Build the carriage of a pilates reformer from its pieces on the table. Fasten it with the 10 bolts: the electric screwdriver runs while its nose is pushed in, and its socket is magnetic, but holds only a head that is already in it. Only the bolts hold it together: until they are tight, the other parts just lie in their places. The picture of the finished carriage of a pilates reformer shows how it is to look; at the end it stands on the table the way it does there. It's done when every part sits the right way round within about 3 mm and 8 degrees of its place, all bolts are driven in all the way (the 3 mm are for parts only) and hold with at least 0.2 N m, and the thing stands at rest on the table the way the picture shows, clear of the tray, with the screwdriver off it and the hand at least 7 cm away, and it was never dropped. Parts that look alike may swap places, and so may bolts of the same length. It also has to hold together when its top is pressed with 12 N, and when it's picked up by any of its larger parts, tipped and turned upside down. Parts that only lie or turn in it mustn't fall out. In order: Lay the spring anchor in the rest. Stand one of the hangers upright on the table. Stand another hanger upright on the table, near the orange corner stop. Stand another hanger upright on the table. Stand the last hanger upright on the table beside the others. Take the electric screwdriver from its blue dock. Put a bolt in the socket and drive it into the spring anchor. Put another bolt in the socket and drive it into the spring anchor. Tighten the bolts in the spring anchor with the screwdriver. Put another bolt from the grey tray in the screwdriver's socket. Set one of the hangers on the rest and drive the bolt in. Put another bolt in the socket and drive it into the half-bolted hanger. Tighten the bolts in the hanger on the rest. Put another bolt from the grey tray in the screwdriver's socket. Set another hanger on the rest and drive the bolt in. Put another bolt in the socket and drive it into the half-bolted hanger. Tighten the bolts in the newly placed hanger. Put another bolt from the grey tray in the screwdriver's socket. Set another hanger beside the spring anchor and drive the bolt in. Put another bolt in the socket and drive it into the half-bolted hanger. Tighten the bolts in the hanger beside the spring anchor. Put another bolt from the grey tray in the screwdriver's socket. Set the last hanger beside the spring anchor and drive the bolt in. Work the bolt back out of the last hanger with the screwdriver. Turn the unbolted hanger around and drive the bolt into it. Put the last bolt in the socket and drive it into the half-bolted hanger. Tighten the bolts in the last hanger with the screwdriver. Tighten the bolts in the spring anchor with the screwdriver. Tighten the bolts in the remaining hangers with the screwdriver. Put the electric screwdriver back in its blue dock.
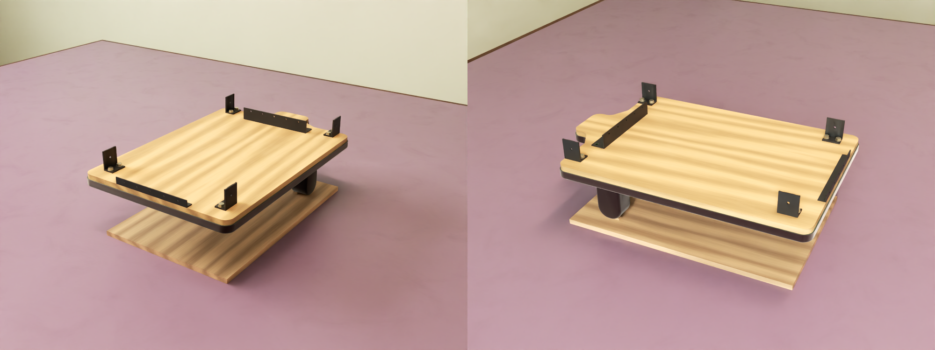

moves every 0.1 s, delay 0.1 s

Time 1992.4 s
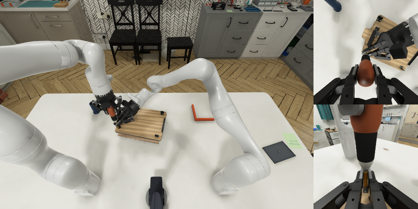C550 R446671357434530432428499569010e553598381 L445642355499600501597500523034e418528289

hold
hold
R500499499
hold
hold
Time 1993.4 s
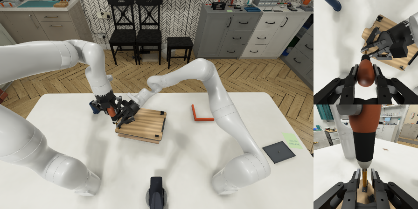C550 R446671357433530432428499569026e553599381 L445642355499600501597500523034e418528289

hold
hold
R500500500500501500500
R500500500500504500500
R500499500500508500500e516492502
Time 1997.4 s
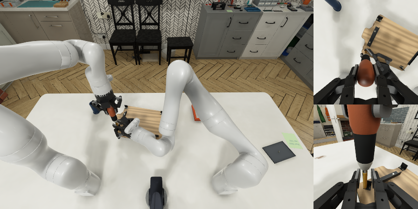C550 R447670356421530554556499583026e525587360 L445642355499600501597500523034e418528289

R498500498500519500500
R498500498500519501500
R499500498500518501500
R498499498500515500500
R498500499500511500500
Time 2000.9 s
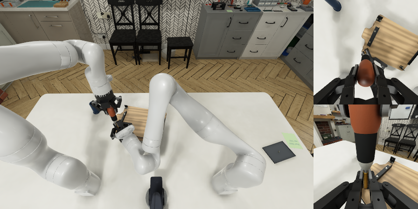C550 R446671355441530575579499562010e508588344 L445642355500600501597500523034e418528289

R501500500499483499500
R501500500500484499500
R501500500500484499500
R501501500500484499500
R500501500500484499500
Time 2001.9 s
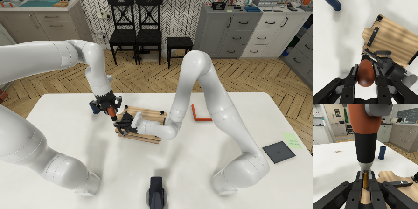C550 R446671355408530525527500596010e540580366 L445642355499600501597500523034e418528289

R501500500500486499500
R501500500500487500500
R501500500500488500500
R501500500500489500500
R500500500500490500500
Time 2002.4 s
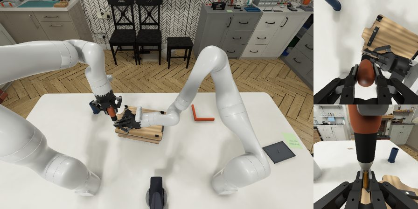C550 R446671356405530501501500600010e558581374 L445642355500600501597500523034e418528289

R500500500500491500500
R500500501500492500500e521514512
R500500501500492500500
R501500501501494500500
R501500501500496501500
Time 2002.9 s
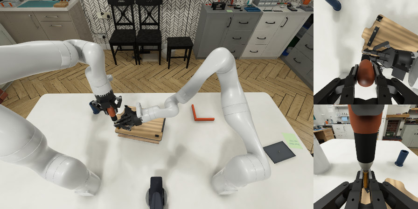C550 R446671356406531485484500599010e570587380 L445642355499600500597500523034e419528289

R501500502500497500500
R501500502500497500500
R501500502500497501500
R501500501500496500500
R500500501500496500500
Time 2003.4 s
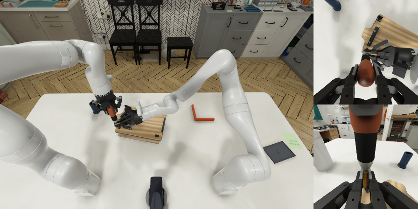C550 R446671356407530479478500597010e574591382 L445642355500600501597500523034e418528289

R500500501500496500500
R500500501500496500500
R500500502501496501500e499501500
R500499502501495500500
R499499502500494500500
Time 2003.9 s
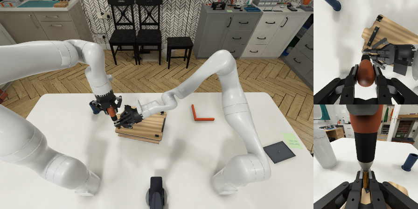C550 R446671356409530471469500595010e574591382 L445642355500600501597500523034e418528289

R499499502500492500500
R499499501501490501500
R499499501501488501500
R499499501500486500500
R499499501500484500500
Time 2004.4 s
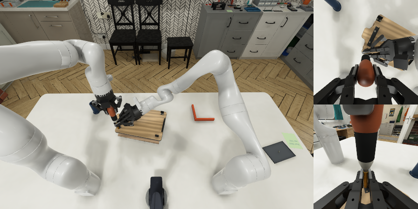C550 R446671356416530454452500588010e566589380 L445642355500600501597500523034e418528289

R499499501501483501500
R499499501501485501500e478516501
R499499501500488500500
R499499501500492500500
R499499501500496500500
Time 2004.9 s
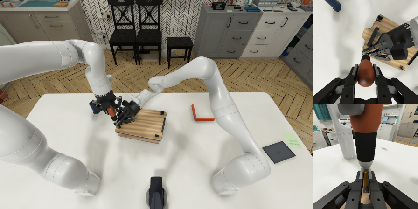C550 R446671357432530433430500571010e553596380 L445642355500600501597500523034e418528289

hold
hold
hold
hold
hold
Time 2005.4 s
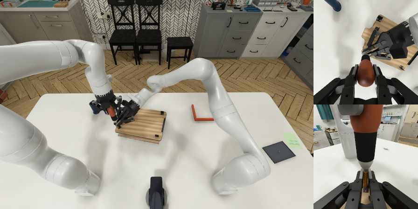C550 R446671357434530431428500569010e552597380 L445642355500600501597500523034e418528289

hold
R499499501500500501516
hold
hold
hold
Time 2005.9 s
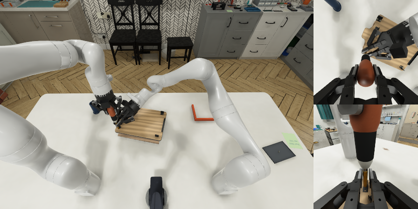C550 R446671357434531432428499569026e552597380 L445642355499600501597500523034e418528289

hold
R500499499
hold
hold
hold
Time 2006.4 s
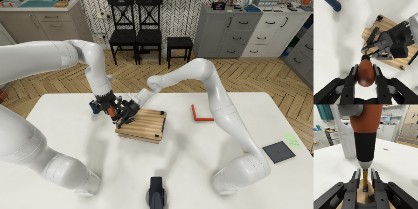C550 R446671357434530432428499569026e552597380 L445642355499600501597500523034e418528289

hold
hold
hold
hold
hold
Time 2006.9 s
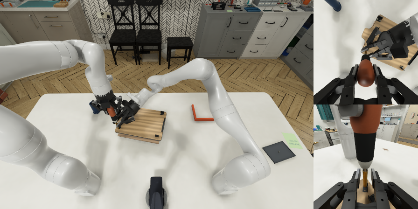C550 R446671357434530432428499569026e552597380 L445642355500600501597500523034e418528289

hold
hold
R500500500500503500500
R499500500500506500500
R500500500500511500500
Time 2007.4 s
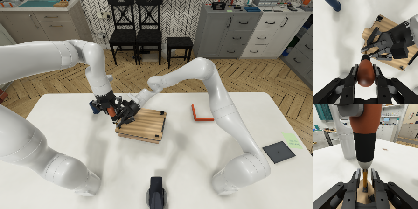C550 R446671357432530433430499571026e552597380 L445642355499600501597500523034e418528289

R500499500500515500500
R501500501500517500500e530486502
R501499500500518500500
R501501500500517499500
R501500500500516500500
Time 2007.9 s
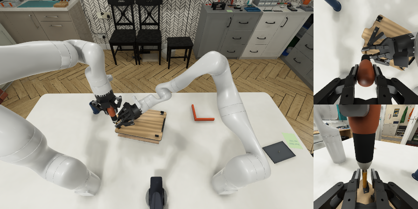C550 R446670356416530454452499588026e564591380 L445642355500600501597500523034e418528289

R501500501500514500500
R502501500500511500500
R501500500500509500500e519513507
R501502500500507499500
R501500500500506500500e512511505
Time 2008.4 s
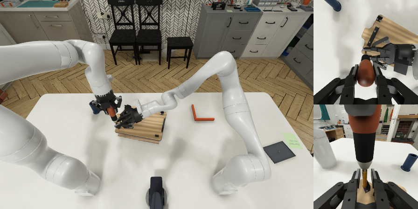C550 R446671356409530473472500596026e576594383 L445642355499600501597500523034e418528289

R500499500500505500500
R501501500500504500500
R500498500500504500500e501501500
R500500499500505500500
R499500500500505500500
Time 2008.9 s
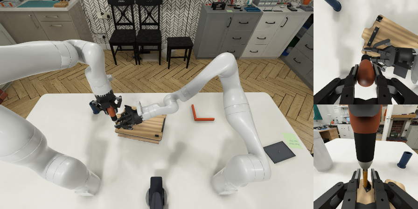C550 R447670356407530481480500598026e579596385 L445642355499600501597500523034e418528289

R499500499500505500500
R500500501500506500500
R500500498500506500500
R500500500500508500500
R499500500500509500500
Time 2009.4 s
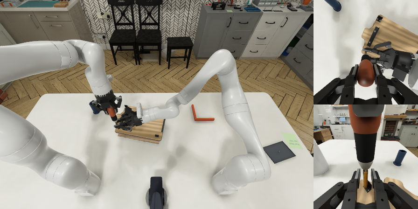C550 R447671356405530489488500599026e573591382 L445642355499600501597500523034e418528289

R499500500500510500500
R500500500501512500500
R500500499501513500500
R499500499500514500500
R499501500500514500500
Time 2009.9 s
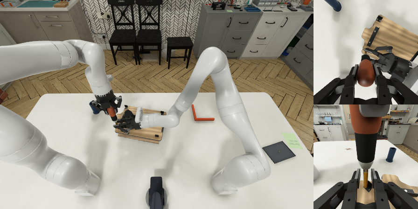C550 R447671356405530510510499599026e560584376 L445642355499600501597500523034e418528289

R499501499500515500500
R500500500500516500500
R499499499500516500500
R499500499500516500500
R499500498500516500500e459509481
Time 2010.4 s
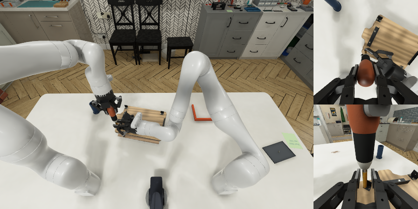C550 R447671356411530535536500593026e541583368 L445642355499600501597500523034e418528289

R499500498500517500500
R498500499500518500500
R498500499500518501500
R498500499500518501500
R498500499500519500500e466514476
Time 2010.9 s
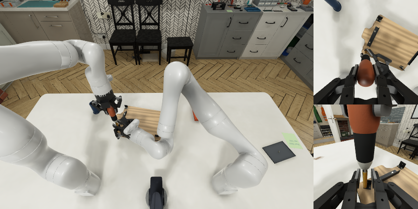C550 R447671355426531559562500578026e522586357 L445642355499600501597500523034e418528289

R498499498500519500500
R499500498500519500500
R499501498500516501500
R499500499500513501500e482506480
R499500499500508500500
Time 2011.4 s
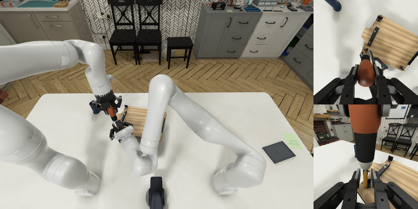C550 R447671355447530579583499556026e507592346 L445642355499600501597500523034e418528289

hold
hold
hold
hold
hold
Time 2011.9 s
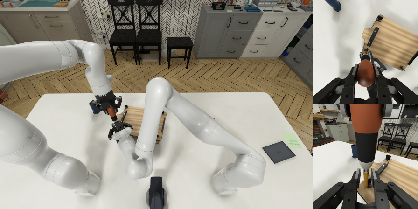C550 R446671355451530582586499552026e505592342 L445642355499600501597500523034e418528289

hold
hold
hold
hold
hold
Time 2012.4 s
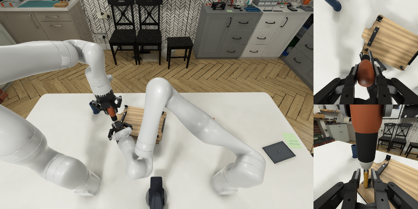C550 R446671355451530582586499552026e505592342 L445642355499600501597500523034e418528289

hold
hold
hold
hold
hold
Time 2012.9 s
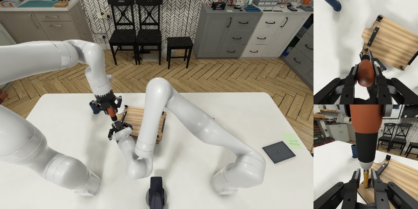C550 R446671355451530582586499552026e505592342 L445642355499600501597500523034e418528289

hold
hold
hold
hold
R500500500500500500474
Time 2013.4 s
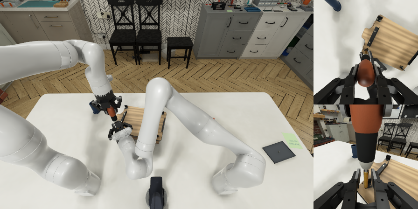C550 R446671355451530582586499552026e505592342 L445642355500600501597500523034e418528289

R500500501
hold
R500500501500498500500
R500500501500494500500
R500500501500489500500
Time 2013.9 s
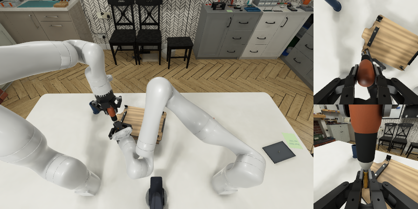C550 R446671355449530580584499554010e505592343 L445642355499600501597500523034e418528289

R500500501500485500500
R500500501500484500500
R500500501500484500500
R500500501500483499500
R500500500500483499500
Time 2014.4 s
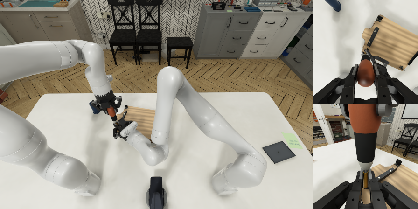C550 R446671355430530565568500573010e515587351 L445642355499600501597500523034e418528289

R501500500500484500500
R501500500500484500500
R501500500500485499500e536493522
R501500500500485499500
R501500500500485500500
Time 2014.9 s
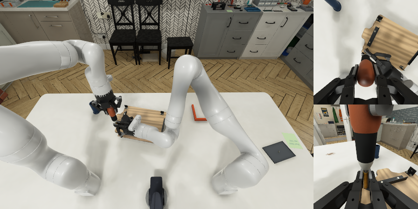C550 R446671355413530538540500592010e533583363 L445642355500600501597500523034e418528289

R501500500500485500500
R501500500500486499500
R501500500500486499500
R501500500500486500500
R501500501501487500500
